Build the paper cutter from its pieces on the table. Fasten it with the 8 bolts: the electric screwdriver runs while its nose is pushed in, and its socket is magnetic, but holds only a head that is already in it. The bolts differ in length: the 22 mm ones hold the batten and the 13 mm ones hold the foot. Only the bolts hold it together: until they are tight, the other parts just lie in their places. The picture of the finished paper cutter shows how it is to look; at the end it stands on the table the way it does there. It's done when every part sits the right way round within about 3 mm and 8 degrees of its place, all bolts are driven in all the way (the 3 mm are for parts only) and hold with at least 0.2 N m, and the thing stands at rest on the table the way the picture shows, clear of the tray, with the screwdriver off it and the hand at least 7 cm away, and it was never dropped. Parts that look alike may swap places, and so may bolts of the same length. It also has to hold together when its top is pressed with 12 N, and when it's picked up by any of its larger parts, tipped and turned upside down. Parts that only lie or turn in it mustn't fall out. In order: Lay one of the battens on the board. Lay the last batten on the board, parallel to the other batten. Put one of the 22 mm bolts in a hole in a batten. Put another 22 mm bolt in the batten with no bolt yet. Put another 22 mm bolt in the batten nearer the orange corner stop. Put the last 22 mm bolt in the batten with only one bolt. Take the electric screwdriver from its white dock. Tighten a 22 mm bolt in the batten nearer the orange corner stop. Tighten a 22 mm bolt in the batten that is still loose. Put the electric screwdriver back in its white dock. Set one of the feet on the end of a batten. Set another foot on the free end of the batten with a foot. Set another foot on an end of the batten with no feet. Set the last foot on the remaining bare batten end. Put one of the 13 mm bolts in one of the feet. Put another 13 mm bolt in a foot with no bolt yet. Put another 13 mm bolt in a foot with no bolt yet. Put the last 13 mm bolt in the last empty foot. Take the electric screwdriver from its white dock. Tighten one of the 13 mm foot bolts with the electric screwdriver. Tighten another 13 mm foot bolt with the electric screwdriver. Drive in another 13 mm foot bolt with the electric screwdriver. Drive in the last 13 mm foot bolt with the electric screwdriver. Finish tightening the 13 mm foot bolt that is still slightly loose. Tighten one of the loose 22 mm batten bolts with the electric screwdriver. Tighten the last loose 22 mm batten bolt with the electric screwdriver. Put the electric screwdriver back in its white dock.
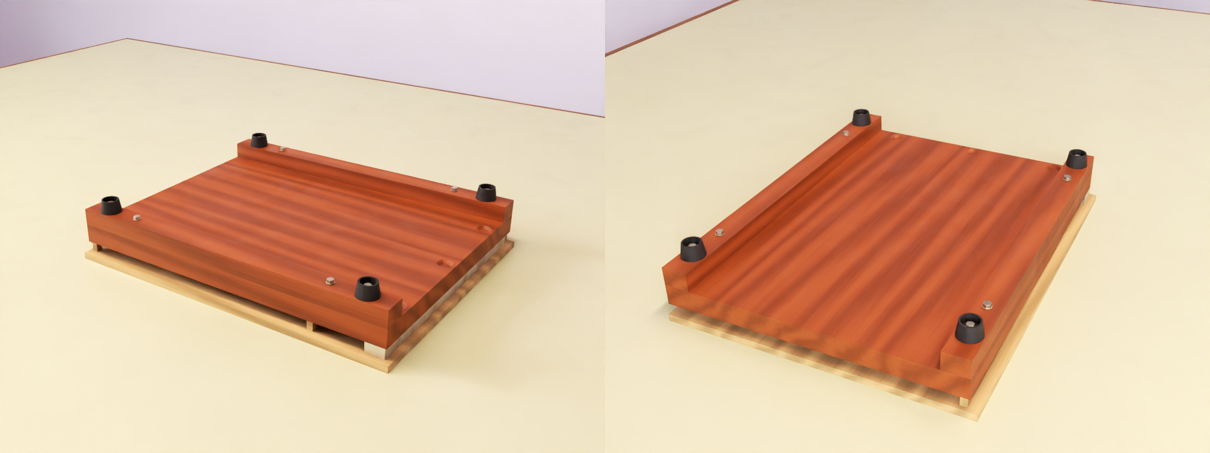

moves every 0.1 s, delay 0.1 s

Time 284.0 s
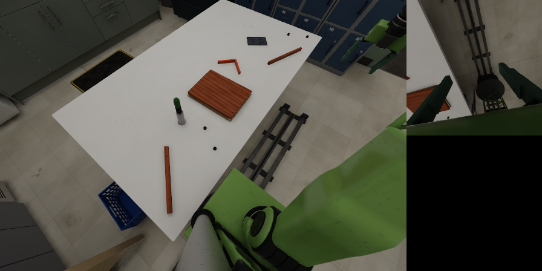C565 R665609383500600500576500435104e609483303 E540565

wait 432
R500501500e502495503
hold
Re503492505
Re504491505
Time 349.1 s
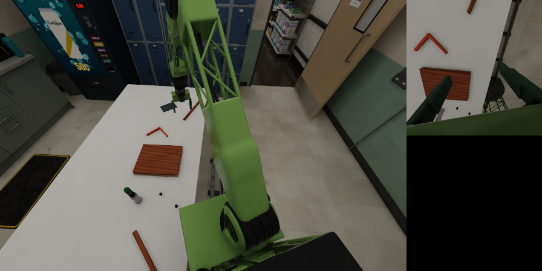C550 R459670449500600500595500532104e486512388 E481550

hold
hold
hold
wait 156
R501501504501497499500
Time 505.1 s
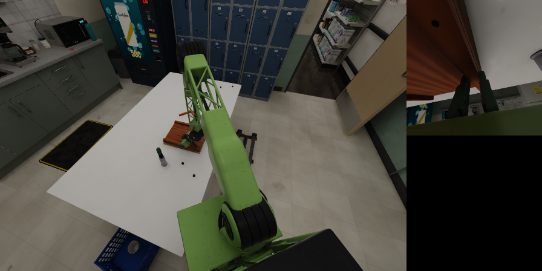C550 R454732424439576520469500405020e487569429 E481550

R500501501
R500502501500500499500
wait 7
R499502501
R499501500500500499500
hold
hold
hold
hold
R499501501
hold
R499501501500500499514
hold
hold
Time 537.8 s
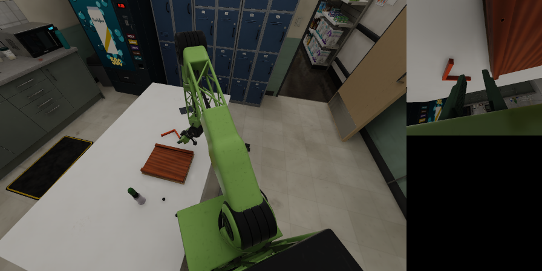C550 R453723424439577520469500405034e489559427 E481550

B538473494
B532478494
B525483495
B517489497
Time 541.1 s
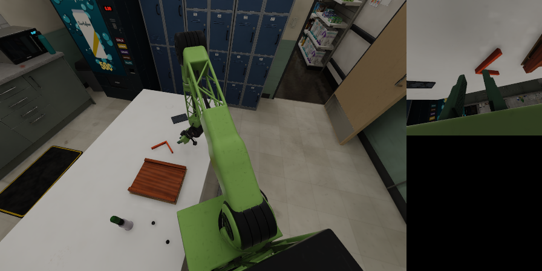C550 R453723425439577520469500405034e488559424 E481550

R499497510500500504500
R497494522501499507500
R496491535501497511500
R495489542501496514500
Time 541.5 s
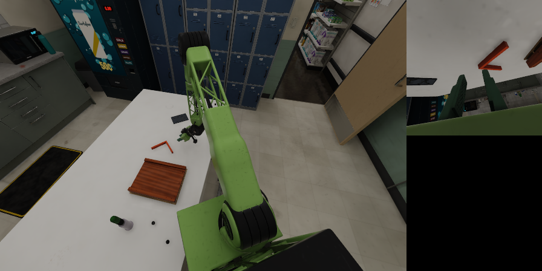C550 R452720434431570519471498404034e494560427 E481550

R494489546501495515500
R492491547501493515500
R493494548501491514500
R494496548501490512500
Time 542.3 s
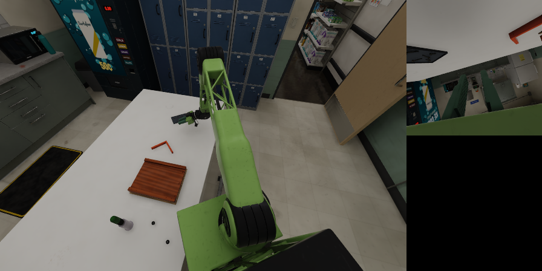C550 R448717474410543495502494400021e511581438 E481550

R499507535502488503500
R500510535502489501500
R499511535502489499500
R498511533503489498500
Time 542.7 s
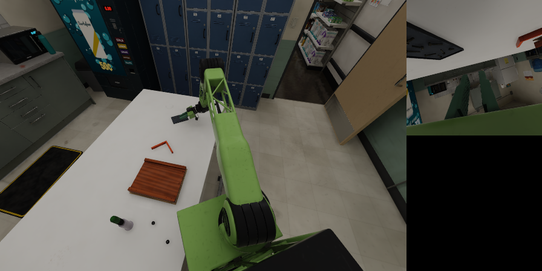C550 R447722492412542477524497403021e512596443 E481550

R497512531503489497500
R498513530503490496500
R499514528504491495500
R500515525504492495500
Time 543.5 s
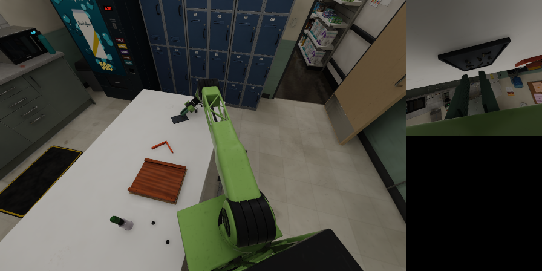C550 R447734510424554463543499410021e509624446 E481550

R500507501
R500504499
hold
hold
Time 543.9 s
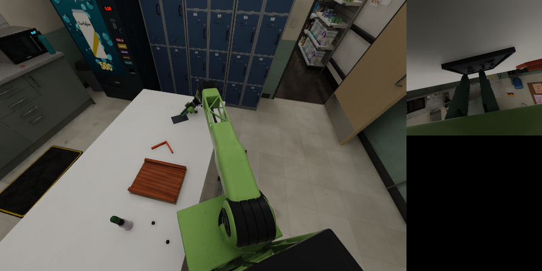C550 R447736510424554464543500410021e509626446 E481550

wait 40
R500501500500499500494
R500502501500497500500
R500503502500495500500
R501505502500494500500
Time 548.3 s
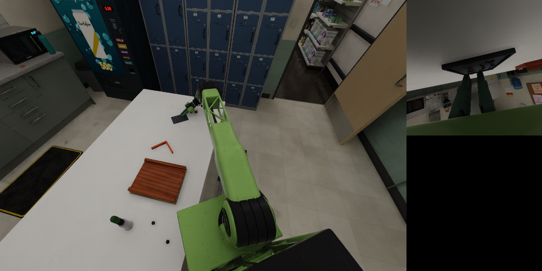C550 R447736510425554461546500411015e509630446 E481550

R501506501500495500500
R501506500
R500503501
R500502501
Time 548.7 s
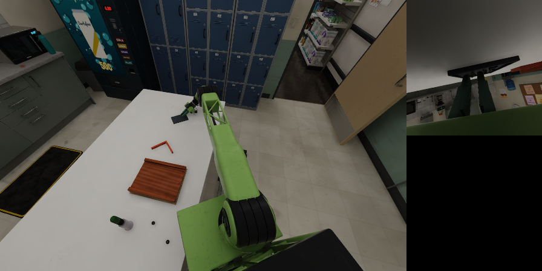C550 R448739511428554457551500414015e509635446 E481550

hold
R500501500
R500501500500500500485
hold
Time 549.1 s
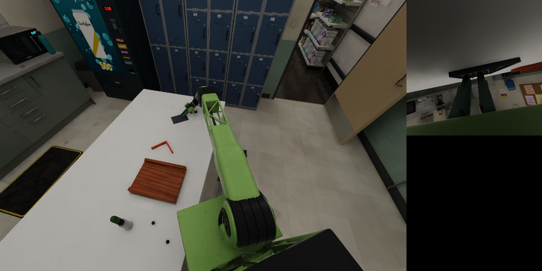C550 R448739511428554457551500414007e509636446 E481550

hold
hold
hold
hold
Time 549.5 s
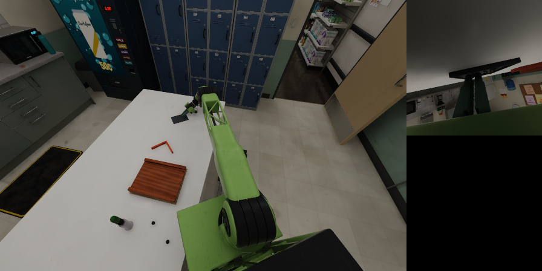C550 R448739511428554457551500414006e509636446 E481550

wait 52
R500499500
R499496500
R500489499
R501483499
R501481500
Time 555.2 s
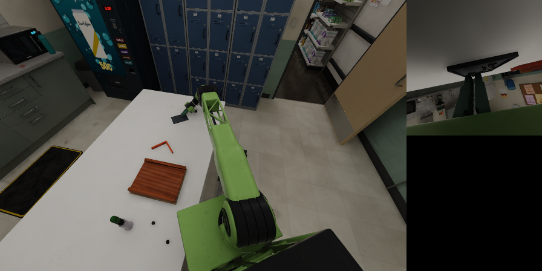C550 R448734511428554458551500414006e509631446 E481550

R500485500
R499491500
hold
R500499500
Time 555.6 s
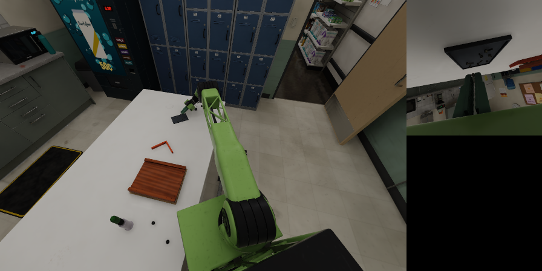C550 R448730511428554457551500414006e509627446 E481550

hold
hold
hold
B499501501
B493505510
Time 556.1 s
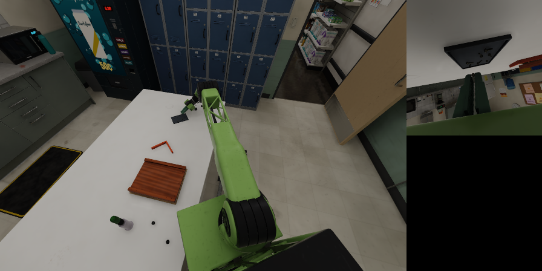C550 R448730511428554457551500414006e508627446 E481550

B481512526
B469521544
B461528556
B459532560
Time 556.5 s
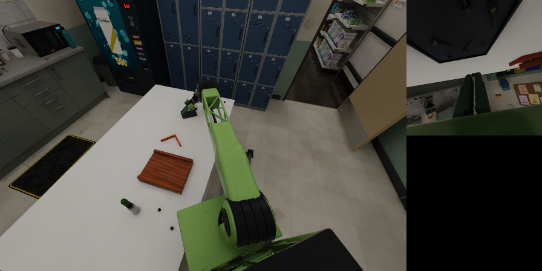C550 R448730510428554457551500414006e514627450 E481550

B462533558
B468530550
B478523537
B490512519
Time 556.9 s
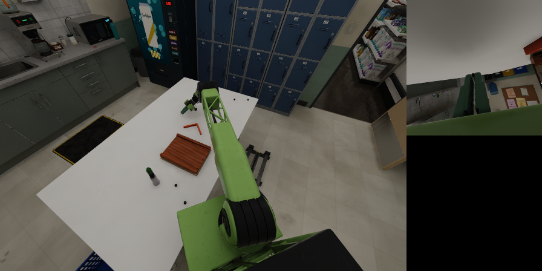C549 R448730511428555457551500414006e509626447 E481550

hold
hold
hold
hold
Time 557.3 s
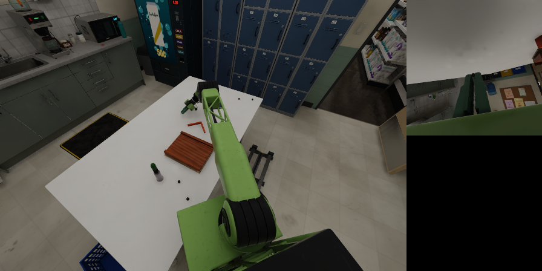C550 R448730511428554457551500414006e509627446 E481550

hold
hold
hold
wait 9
R501498496498502499500
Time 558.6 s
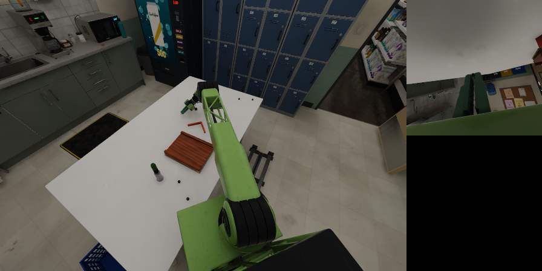C550 R448730511428554457551500414006e509627446 E481550

R503496490495504498500
R505493482491507495500
R506491475487511493500
R507488470484514491500
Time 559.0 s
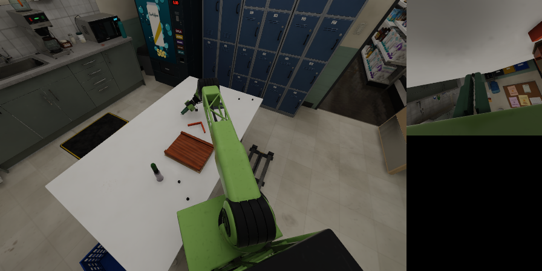C550 R449728505427554458542488410006e510615445 E481550

R509487466483515490500
R510488462482515489500
R510488460481516488500
R512490458481517487500
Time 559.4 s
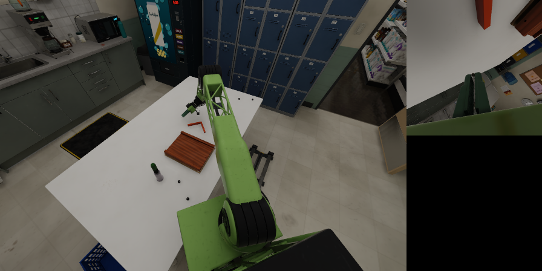C550 R453723489425554462516459410006e511595442 E481550

R514491454481518487500
R515490451480519486500
R514490451480519485500
R513491450480519484500
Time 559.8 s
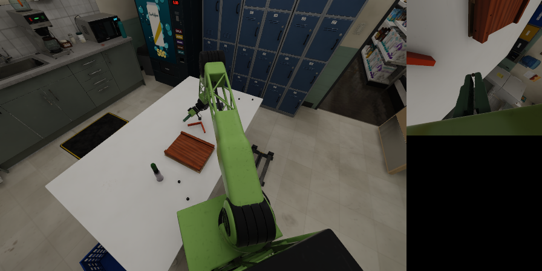C550 R458718468426558467481435427006e513576437 E481550

R512493448480520484500
R512495448481519484500
R513497450482519484500
R513498452482519483500
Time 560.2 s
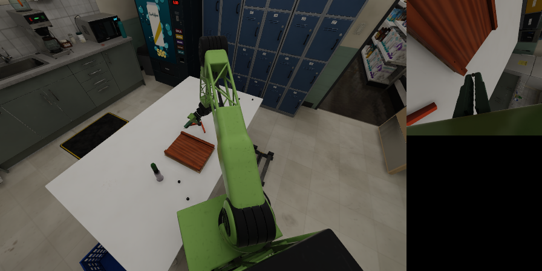C550 R464715445431566471446426459006e512561431 E481550

R513498452483519483500
R513499450483518482500
R513501447483518482500
R513502445485518482500
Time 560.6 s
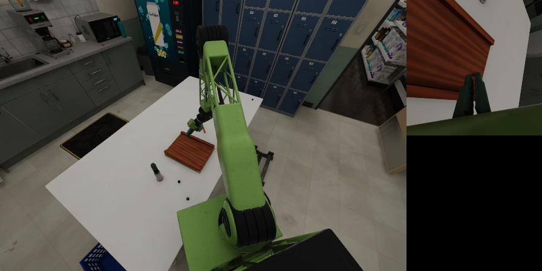C550 R470715420442577471420441503006e509551426 E481550

R515503444485518481500
R516504446486517480500
R517505449486516480500
R517507450487516480500
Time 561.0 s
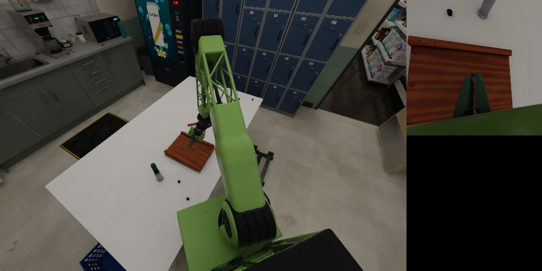C550 R477716396458585467412470536006e503547422 E481550

R516509450488515479500
R513512457491512482500
R510515467493508486500
R507515481495505492500
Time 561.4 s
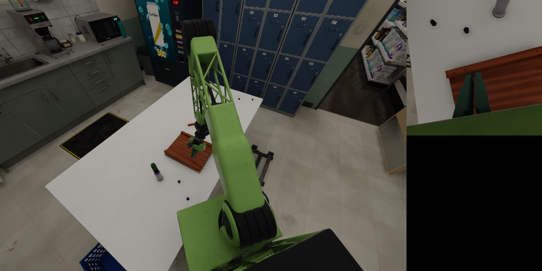C550 R482720379472588462416497554006e494552422 E481550

R502513493498502497500
R501509499500500499500
R500506500
hold
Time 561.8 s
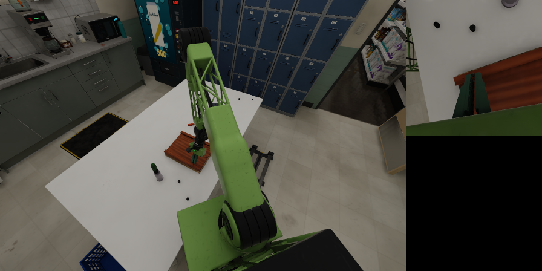C550 R483725375476589460418503557006e492556424 E481550

hold
hold
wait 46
R500501500
R500502500
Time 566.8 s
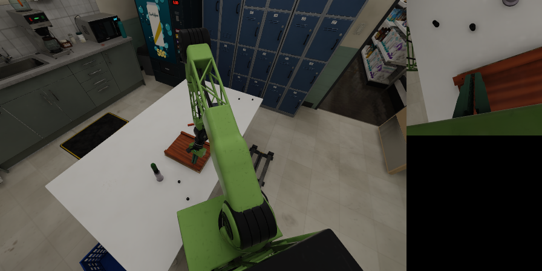C550 R483726375476589460418503557006e492557424 E481550

R500503501
R500503500
R500502500
R500502500
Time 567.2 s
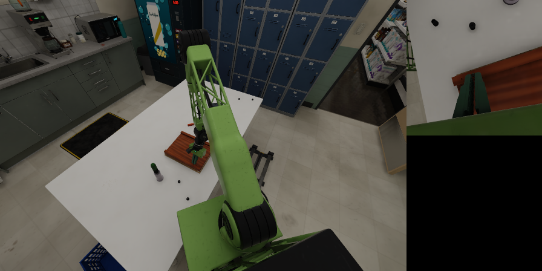C550 R483727375476589460418503556006e492558425 E481550

R500502500
R500502501
hold
R500501500
